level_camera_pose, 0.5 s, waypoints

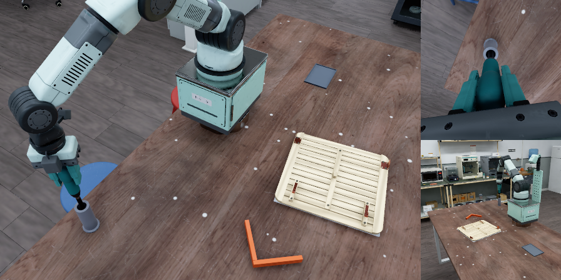R -345 678 506, 0 100 0, 99 0 12, 34. Camera 903, 0 73 68, 100 0 0
R414669377500600500599500512034

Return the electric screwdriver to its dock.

R414681376500600500599500512000
